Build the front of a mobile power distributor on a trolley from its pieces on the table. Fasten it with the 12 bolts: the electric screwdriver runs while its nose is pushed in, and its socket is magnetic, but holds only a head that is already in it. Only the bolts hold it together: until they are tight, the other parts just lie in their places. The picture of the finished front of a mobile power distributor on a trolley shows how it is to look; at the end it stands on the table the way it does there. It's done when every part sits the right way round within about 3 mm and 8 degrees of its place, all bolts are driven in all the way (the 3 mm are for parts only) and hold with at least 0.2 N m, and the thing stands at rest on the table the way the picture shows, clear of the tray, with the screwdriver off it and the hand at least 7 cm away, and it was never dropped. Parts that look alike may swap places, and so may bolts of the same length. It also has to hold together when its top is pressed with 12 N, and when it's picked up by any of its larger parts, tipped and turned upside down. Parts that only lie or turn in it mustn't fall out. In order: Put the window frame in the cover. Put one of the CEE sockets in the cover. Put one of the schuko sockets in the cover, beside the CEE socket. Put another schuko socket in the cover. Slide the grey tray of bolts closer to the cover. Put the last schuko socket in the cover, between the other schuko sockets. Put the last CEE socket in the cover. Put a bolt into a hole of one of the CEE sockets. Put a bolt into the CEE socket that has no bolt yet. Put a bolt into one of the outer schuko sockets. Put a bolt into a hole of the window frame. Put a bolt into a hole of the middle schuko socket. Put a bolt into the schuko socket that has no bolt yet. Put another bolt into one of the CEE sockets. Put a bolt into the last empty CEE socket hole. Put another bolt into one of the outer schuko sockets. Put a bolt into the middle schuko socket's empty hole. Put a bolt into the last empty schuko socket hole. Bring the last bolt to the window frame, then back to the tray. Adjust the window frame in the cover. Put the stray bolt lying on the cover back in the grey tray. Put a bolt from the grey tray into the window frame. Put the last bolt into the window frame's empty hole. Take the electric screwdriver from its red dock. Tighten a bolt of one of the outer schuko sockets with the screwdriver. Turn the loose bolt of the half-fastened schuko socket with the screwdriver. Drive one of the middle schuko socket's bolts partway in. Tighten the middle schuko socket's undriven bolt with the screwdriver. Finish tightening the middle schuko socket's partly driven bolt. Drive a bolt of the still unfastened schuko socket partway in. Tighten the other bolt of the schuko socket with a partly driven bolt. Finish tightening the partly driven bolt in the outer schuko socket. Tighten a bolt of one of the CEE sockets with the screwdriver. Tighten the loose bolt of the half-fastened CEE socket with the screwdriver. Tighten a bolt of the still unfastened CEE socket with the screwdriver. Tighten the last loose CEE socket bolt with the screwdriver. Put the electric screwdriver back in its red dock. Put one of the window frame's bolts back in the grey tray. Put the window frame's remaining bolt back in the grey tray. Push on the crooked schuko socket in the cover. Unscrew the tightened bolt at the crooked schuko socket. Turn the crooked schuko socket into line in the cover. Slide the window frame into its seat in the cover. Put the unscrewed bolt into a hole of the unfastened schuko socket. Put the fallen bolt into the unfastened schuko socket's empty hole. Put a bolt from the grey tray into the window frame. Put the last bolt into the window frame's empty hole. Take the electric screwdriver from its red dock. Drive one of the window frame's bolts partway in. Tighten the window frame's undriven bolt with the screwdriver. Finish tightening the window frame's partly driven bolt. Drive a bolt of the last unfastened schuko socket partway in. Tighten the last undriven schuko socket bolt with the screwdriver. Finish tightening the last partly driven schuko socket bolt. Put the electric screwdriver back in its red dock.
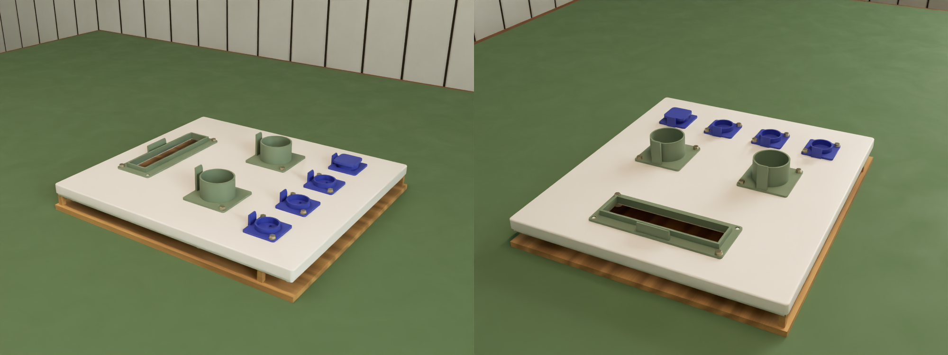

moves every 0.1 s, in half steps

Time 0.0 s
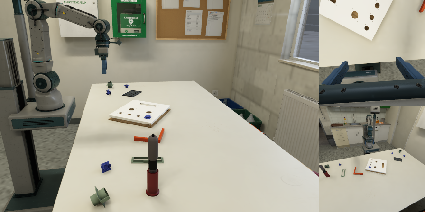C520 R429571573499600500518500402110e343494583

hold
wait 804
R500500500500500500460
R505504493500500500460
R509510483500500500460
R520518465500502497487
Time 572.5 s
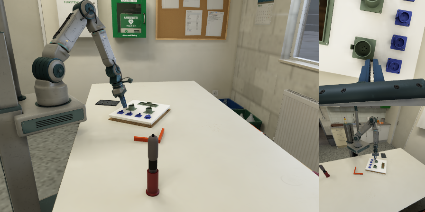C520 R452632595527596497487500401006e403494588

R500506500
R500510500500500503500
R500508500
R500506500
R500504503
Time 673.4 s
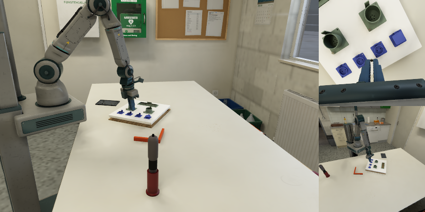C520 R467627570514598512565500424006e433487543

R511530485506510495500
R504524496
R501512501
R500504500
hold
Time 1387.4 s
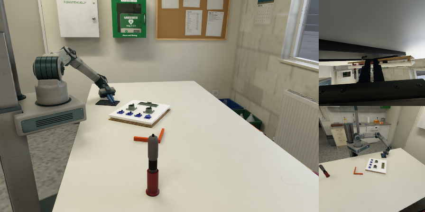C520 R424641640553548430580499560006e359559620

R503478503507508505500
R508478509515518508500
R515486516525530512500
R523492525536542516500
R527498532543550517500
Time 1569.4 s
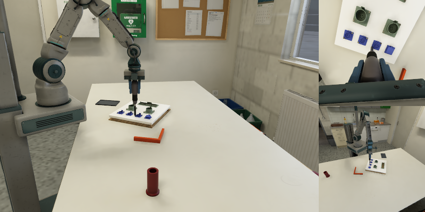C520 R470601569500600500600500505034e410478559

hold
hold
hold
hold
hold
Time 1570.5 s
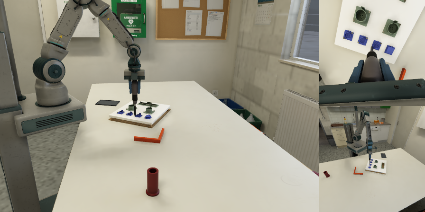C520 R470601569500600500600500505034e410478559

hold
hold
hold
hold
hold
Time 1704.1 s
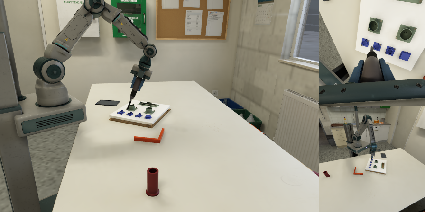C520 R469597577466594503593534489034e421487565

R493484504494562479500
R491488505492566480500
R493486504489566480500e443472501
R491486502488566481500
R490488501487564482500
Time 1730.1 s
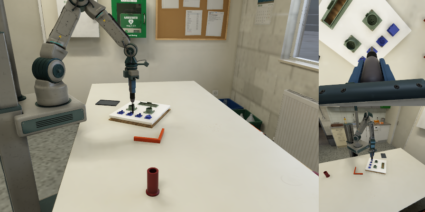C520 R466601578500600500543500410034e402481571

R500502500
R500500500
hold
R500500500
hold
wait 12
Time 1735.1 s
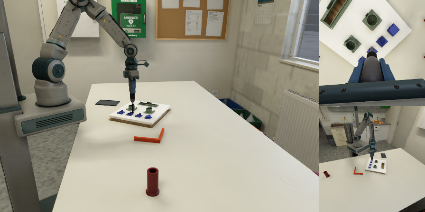C520 R466602578500600499543500410034e402482572

R500506500
R500506500
hold
R500508500
hold
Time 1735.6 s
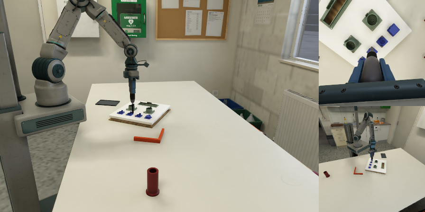C520 R466602578500600499543500410034e402482572

hold
hold
R499506499
R499508499
hold
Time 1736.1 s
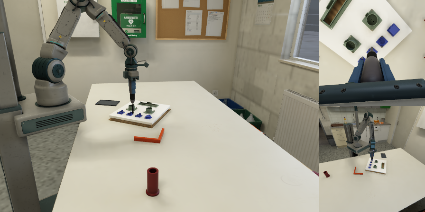C520 R466602578500600500543500410034e402482572

hold
hold
hold
hold
hold
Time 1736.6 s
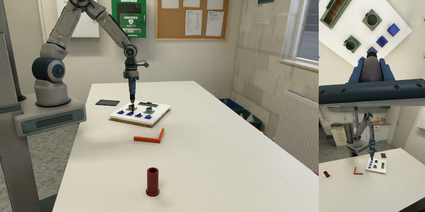C520 R466602578500600500543500410034e402482572

hold
hold
hold
hold
hold
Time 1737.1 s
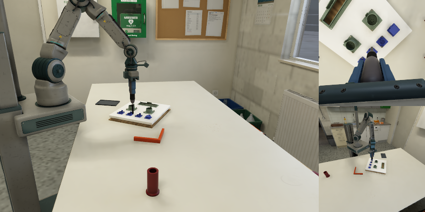C520 R466603578500600500543500410034e402482572

hold
hold
hold
hold
hold
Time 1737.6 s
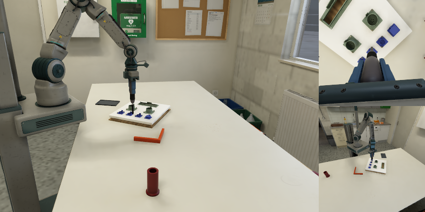C520 R466603578500600500544500410034e403482572

hold
hold
hold
hold
hold
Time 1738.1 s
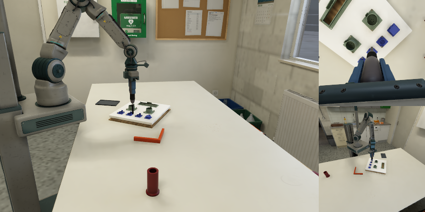C520 R466603578500600500543500410034e402482572

hold
hold
hold
hold
hold
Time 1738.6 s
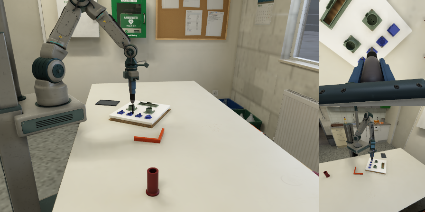C520 R466603578500600500543500410034e402482572

hold
hold
hold
hold
hold
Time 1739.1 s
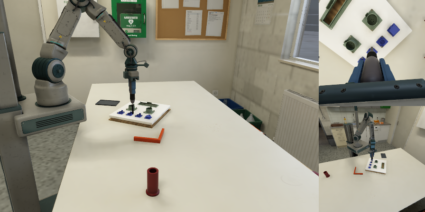C520 R466603578500600500543500410034e402482572

R500504497
R502500496503500503500
R505498490507500505500
R506500483511500506500
R509502478515500508500
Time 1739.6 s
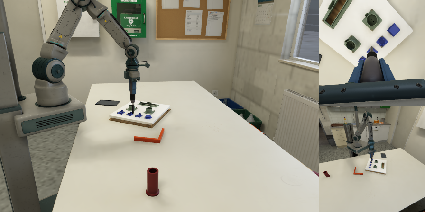C520 R467602575497600507543507410034e405481569

R512502475518500511500
R512504475518500511500
R511506474518500511500
R511506474519500509500
R511508474519500509500
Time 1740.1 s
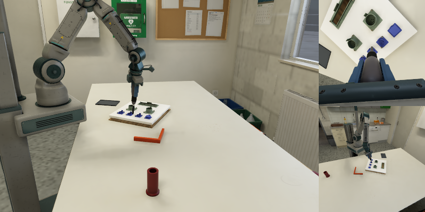C520 R470603569487596526542529414034e416481559

R511508476518500511500
R509508481514500509500
R506506486510500507500
R505502490507500505500
R503498494506500503500
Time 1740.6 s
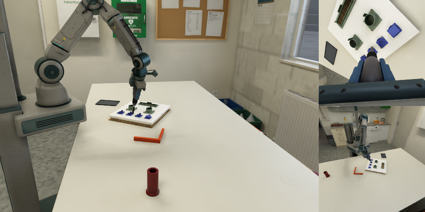C520 R472605565481591537539542418034e425485554

R500490497501500501500
R499488499e494498505
hold
hold
R501498499
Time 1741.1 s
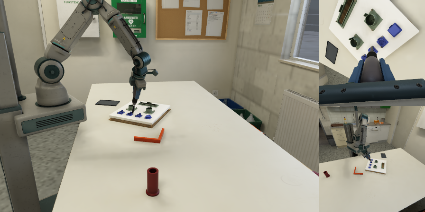C520 R472603565481591537539542418034e424484555

hold
hold
hold
R500498500
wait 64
R500492500
R499486501
R490478504494500497500
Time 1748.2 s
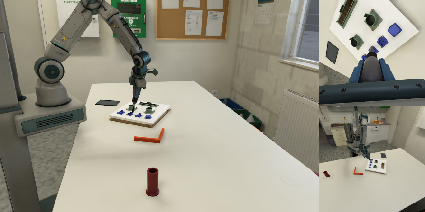C520 R472602565481591537539542418034e424484554

R478472509486500494500
R464466520475500488500
R454464526465500483500
R449468531464500482500
R454472529465500483500
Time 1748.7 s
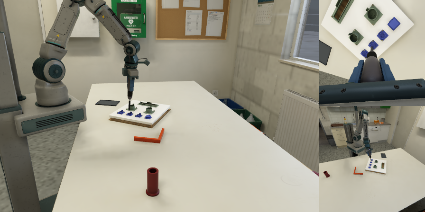C520 R463594570492598515542517411034e404475556

R464480523471500486500
R474486516481500491500
R486492508490500495500
R496496501496500498500
hold
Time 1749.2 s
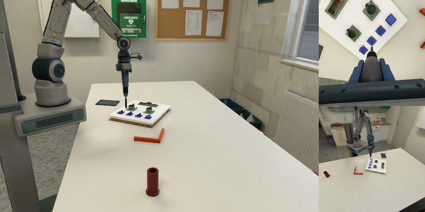C520 R457591573500600500543500410034e393473558

R500498500
hold
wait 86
R500502500
R500512500
R499524499
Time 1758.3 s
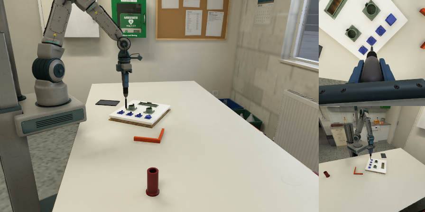C520 R457593573500600500543500410034e394473559

R500532500
R500534500
R500524500
R500512500
R500504500
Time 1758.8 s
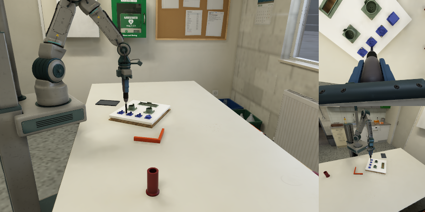C520 R457600574500600500543500410034e398476563

R500500500
hold
hold
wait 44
R500502500
R500504500
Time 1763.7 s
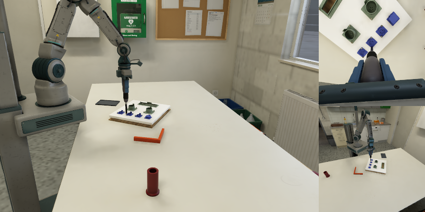C520 R457600574500600500543500410034e398476563

R500504500
R500502500
R500502500
R500504500
hold
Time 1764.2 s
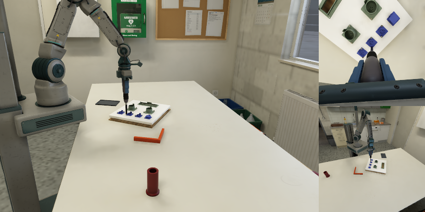C520 R457601574500600500543500410034e398476564

R500506500
R499506501
hold
hold
R500504500
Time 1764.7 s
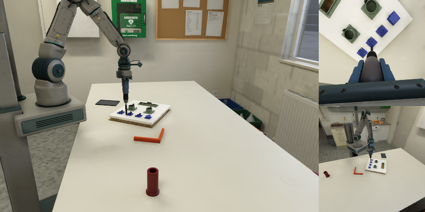C520 R457601574500600499543499410034e398477564

hold
hold
R500502500
hold
hold
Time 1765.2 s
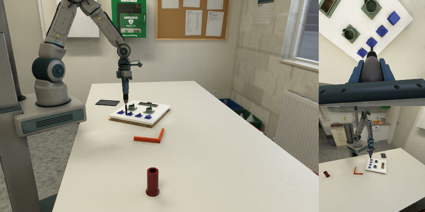C520 R457601574499600500543500410034e399477564

hold
hold
hold
hold
hold
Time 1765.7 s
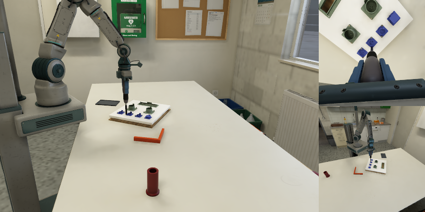C520 R457601574499600500543500410034e399477564

hold
hold
hold
hold
hold
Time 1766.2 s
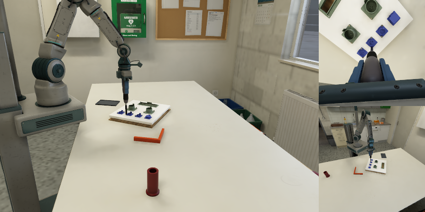C520 R457601574499600500543500410034e399477564

hold
hold
hold
hold
hold
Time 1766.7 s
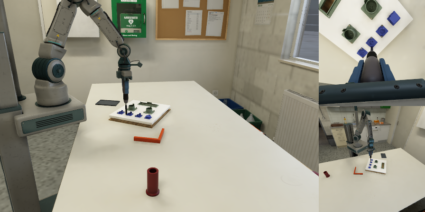C520 R457601574499600500543500410034e399477564

hold
hold
hold
hold
hold
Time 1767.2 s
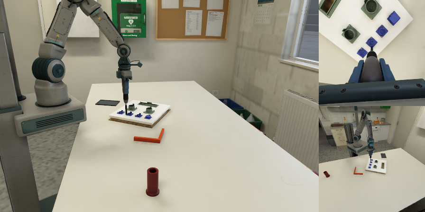C520 R457601574499600500543500410034e399477564

hold
hold
hold
hold
hold
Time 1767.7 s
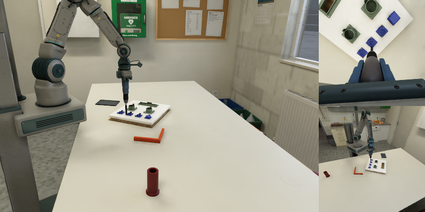C520 R457601574499600500543500410034e399477564

hold
hold
hold
hold
hold
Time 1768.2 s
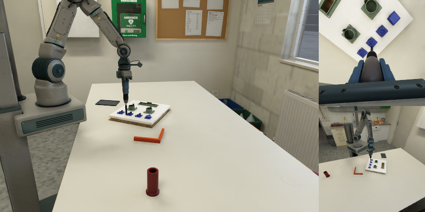C520 R457601574499600500543500410034e399477564

hold
hold
hold
hold
hold
